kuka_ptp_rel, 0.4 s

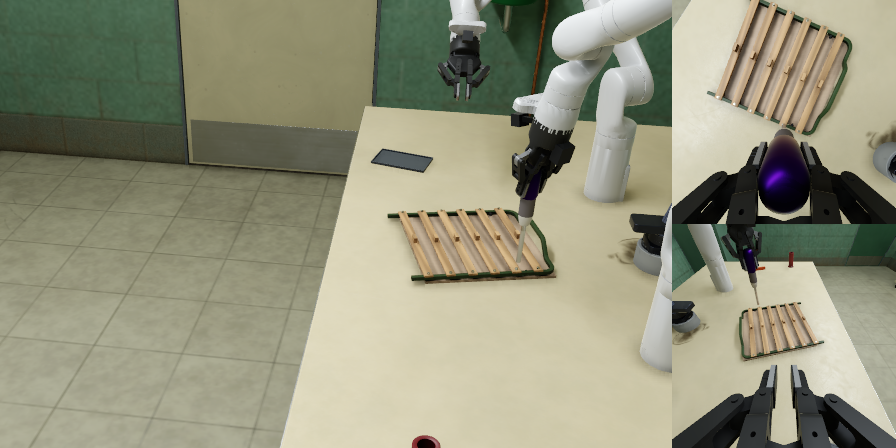R joints -65 43 -48 99 -22 73 121, 437 -338 249, 0 83 -56, 100 0 0, 15. L joints -28 16 -79 122 21 44 -10, 309 103 219, 13 -17 -98, -80 -60 0, 37. Camera 543 1535 884, 9 -87 -48, -99 -12 3

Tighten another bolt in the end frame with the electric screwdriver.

L: PTP_REL {A1 1.57, A2 -0.06, A3 1.26, A4 0.39, A5 0.56, A6 -0.60, A7 -1.03}
L: GRIP(0.0)
